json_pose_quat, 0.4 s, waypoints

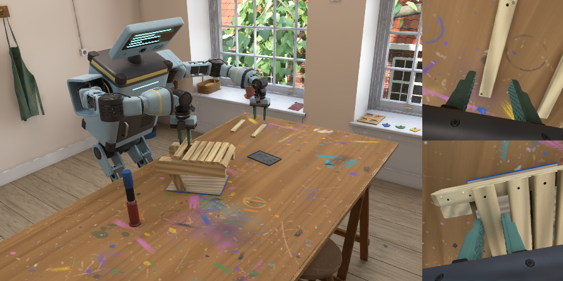R 462 -70 187, -1 0 -100, 90 45 -1, 27. L 435 604 83, 0 0 -100, -98 -20 0, 50. Base. Camera 1550 -1178 868, -59 70 -40, 78 62 -6
{"right": {"position": [0.462, -0.070, 0.187], "rotation": [0.002, -0.527, -0.850, 0.002], "gripper": 0.027}, "left": {"position": [0.435, 0.604, 0.083], "rotation": [0.002, 0.775, -0.632, -0.001], "gripper": 0.050}, "base": [0.000, 0.000, 0.000]}

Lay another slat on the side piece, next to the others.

{"right": {"position": [0.462, -0.071, 0.178], "rotation": [0.001, -0.527, -0.850, -0.002], "gripper": 0.017}}
